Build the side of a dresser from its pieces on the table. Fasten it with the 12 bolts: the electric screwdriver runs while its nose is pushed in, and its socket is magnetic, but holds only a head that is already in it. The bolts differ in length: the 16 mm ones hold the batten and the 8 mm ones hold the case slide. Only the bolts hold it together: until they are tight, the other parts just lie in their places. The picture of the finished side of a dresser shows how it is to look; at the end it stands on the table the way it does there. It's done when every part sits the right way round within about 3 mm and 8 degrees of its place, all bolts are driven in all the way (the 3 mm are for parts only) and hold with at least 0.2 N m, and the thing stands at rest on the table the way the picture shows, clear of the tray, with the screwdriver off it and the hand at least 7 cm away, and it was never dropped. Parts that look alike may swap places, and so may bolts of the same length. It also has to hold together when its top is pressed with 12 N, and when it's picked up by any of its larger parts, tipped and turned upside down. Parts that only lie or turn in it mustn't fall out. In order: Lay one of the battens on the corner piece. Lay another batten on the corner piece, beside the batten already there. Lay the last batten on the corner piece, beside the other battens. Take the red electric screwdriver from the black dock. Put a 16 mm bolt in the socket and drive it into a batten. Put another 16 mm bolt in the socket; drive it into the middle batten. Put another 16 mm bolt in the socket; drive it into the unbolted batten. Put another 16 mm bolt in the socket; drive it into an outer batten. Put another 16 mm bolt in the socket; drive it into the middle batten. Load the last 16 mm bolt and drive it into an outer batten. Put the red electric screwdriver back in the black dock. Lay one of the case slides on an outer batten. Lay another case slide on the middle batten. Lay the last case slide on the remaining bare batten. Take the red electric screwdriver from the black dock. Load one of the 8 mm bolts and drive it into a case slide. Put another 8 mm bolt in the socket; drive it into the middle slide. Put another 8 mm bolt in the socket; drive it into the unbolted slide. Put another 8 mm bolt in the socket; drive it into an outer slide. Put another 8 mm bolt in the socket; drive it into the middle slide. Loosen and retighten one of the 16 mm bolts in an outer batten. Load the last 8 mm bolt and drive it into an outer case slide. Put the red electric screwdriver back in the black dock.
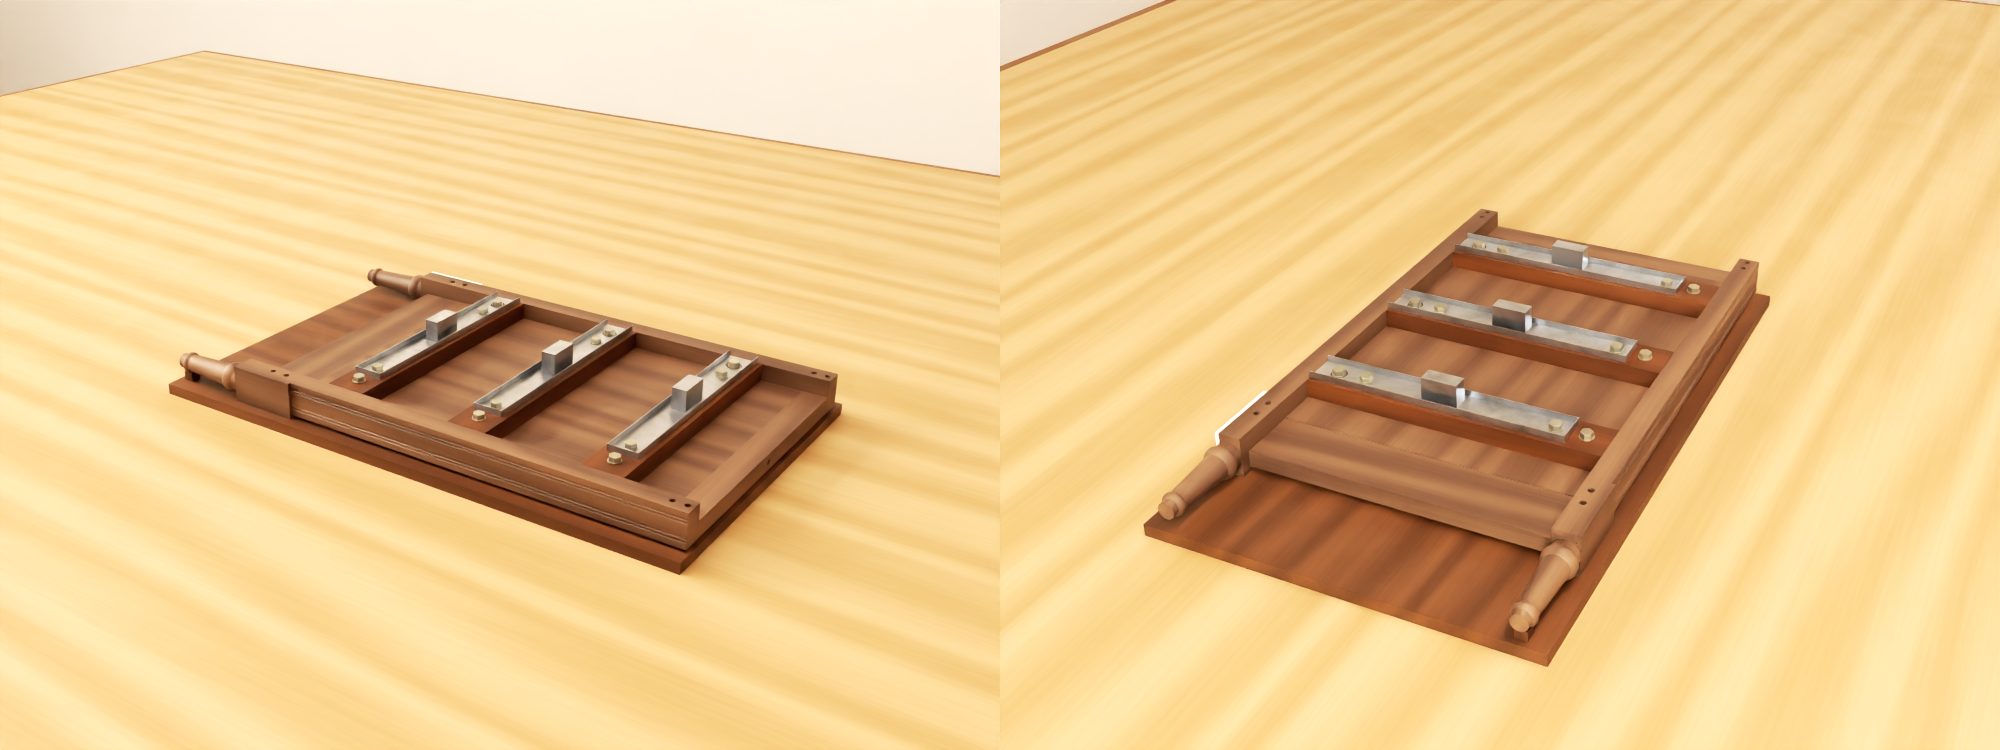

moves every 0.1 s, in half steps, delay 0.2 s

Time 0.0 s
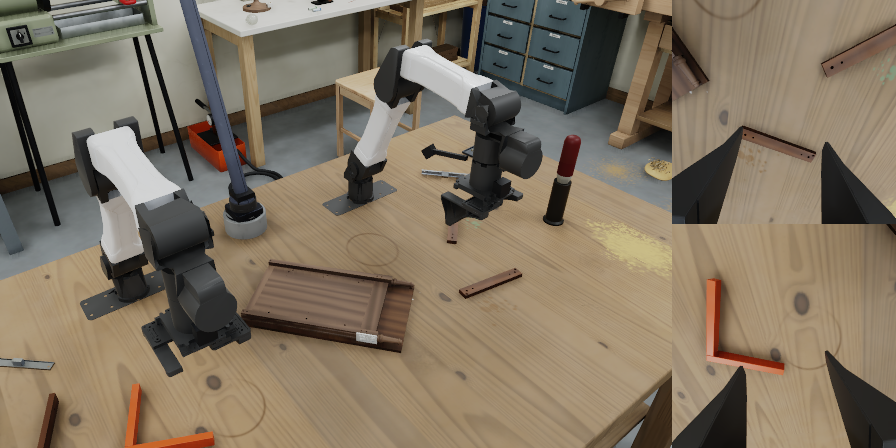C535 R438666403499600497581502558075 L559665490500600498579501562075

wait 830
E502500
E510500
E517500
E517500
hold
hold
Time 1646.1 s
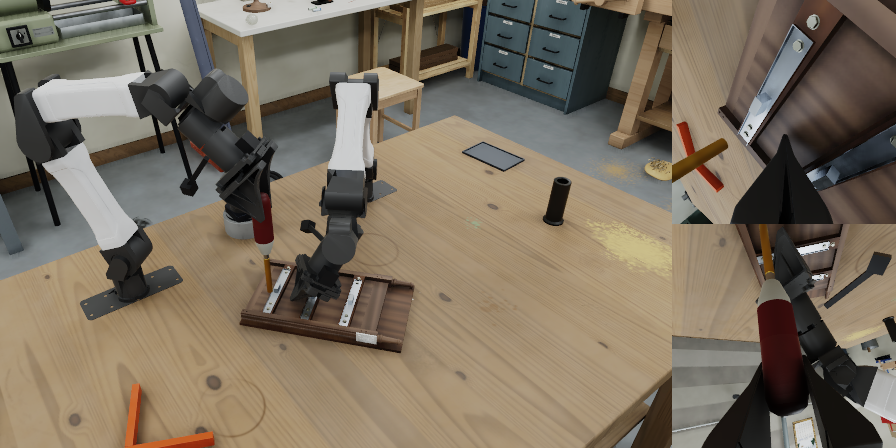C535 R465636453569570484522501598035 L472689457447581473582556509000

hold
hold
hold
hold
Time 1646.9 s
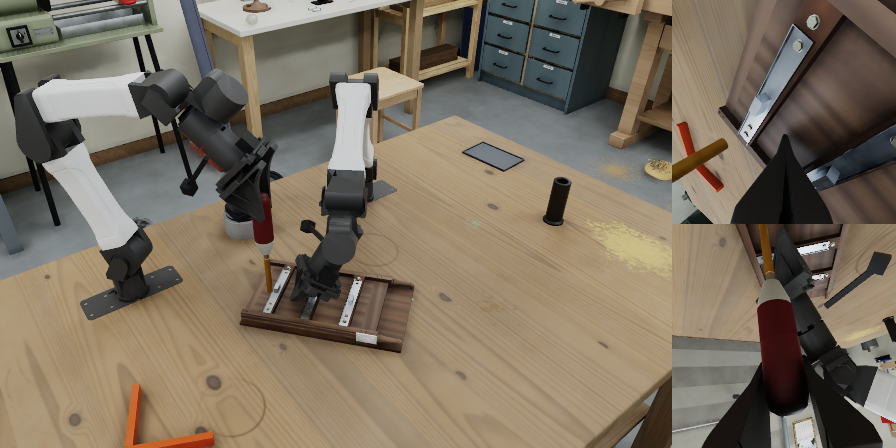C535 R465636453569570484522501598035 L472689457447581473582556509000

hold
hold
hold
hold
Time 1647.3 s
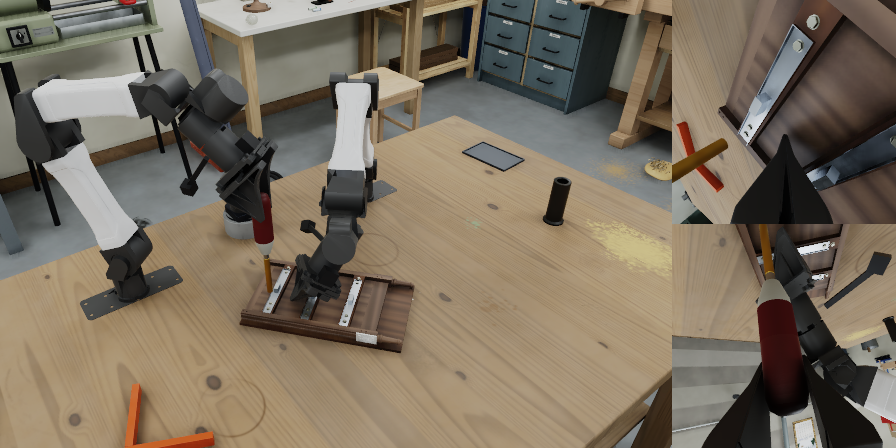C535 R465636453569570484522501598035 L472689457447581473582556509000

hold
hold
hold
hold
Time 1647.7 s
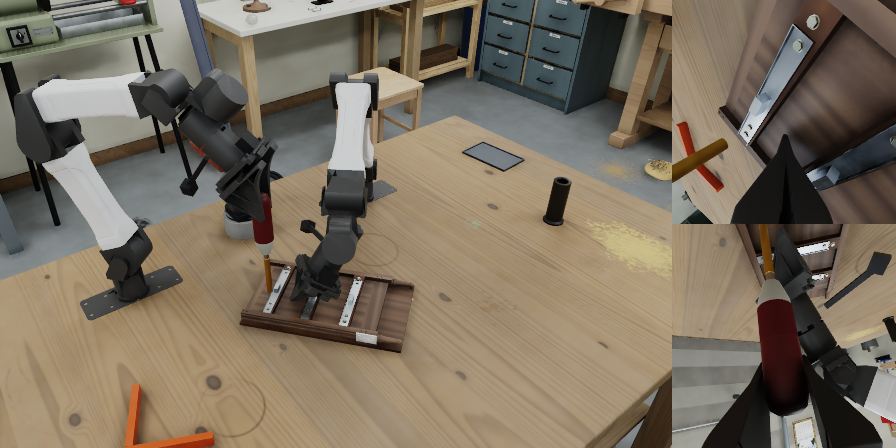C535 R465636453569570484522501598035 L472689457447581473582557509000

hold
hold
hold
hold
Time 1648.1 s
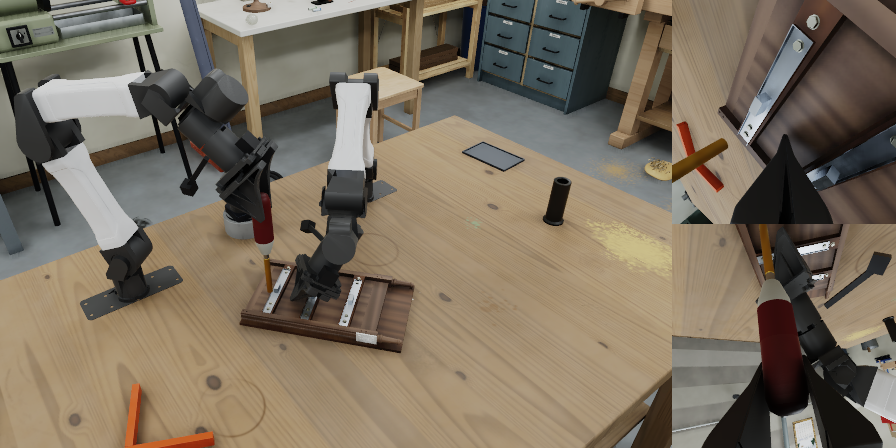C535 R465636453569570484522501598035 L472689457447581473582557509000

hold
hold
hold
hold
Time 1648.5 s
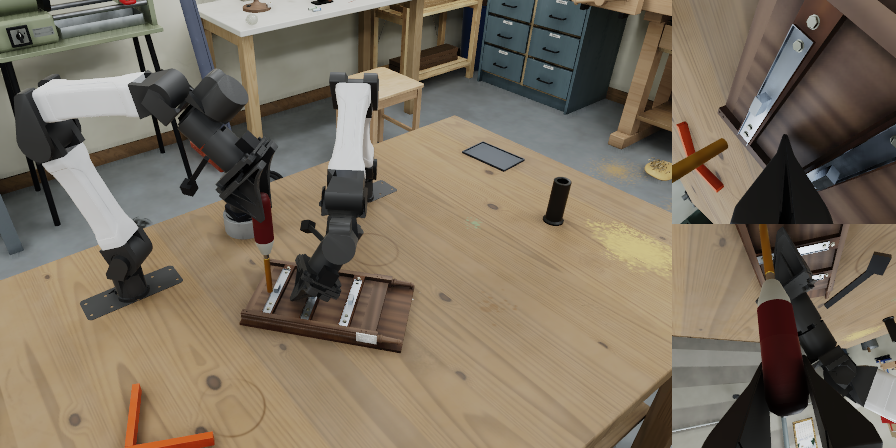C535 R465636453569570484522501598035 L472689457447581473582557509000

hold
hold
hold
hold
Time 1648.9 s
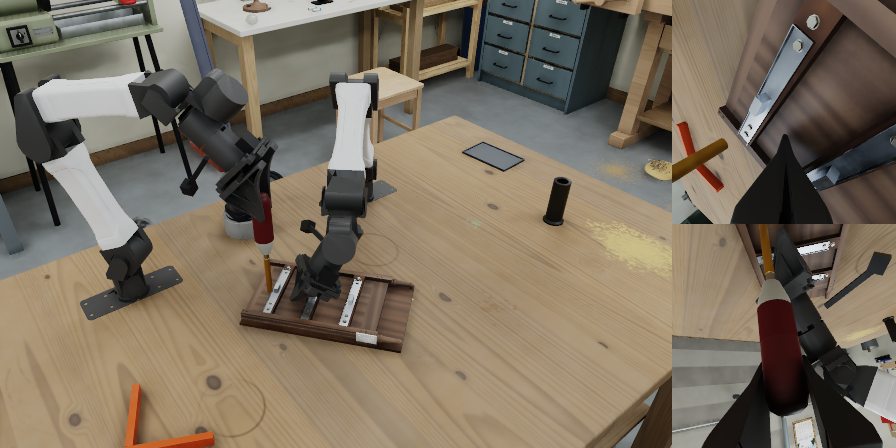C535 R465636453569570484522501598035 L472689457447581473582557509000

hold
hold
hold
hold
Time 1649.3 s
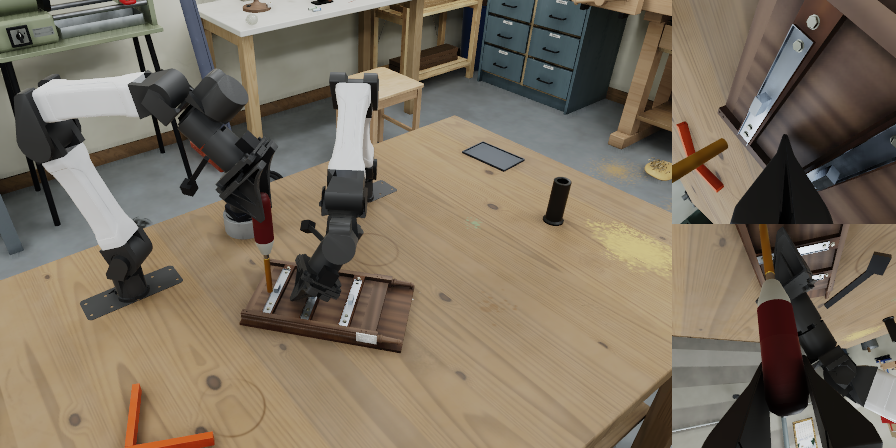C535 R465636453569570484522501598035 L472689457447581473582557509000

hold
hold
hold
hold
